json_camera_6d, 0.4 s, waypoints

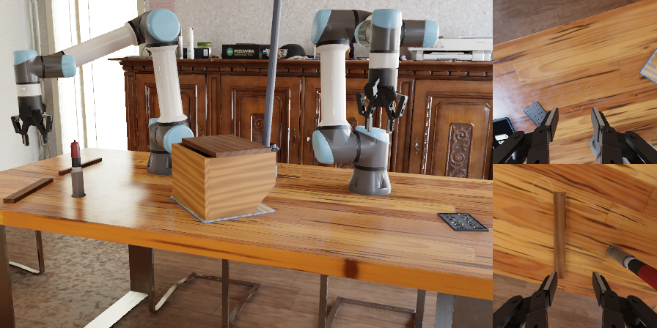R -725 -85 1717, 2 97 23, 100 -2 -3, 52. L 360 -108 1354, -1 98 22, -82 -13 56, 49. Camera 491, 0 -98 -22
{"right": {"position": [-0.725, -0.085, 1.717], "rotation": [0.031, -0.227, 0.973, 0.999, -0.015, -0.035], "gripper": 0.052}, "left": {"position": [0.360, -0.108, 1.354], "rotation": [-0.573, 0.177, -0.800, -0.819, -0.133, 0.558], "gripper": 0.049}}

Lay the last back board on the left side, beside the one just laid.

{"right": {"position": [-0.774, -0.048, 1.740], "rotation": [0.086, -0.219, 0.972, 0.996, 0.026, -0.083], "gripper": 0.052}, "left": {"position": [0.360, -0.108, 1.354], "rotation": [-0.573, 0.178, -0.800, -0.819, -0.132, 0.558], "gripper": 0.049}}
